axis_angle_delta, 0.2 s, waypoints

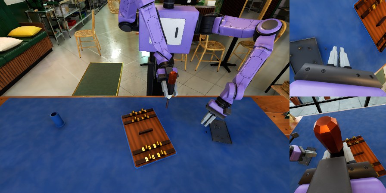R 515 30 229, 84 22 -49, 26 -97 0, 35. L 534 232 63, 25 -41 -88, -47 -85 26, 10. Base. Camera 989 -58 634, -74 -5 -68, -9 100 2

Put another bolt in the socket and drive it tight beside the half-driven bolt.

right position: 0.0 0.0 0.1; rotation: 0.01 -0.23 0.97 0.4; gripper: 2.6
left position: 0.4 0.3 -0.1; rotation: 0.39 -0.36 -0.85 20.1
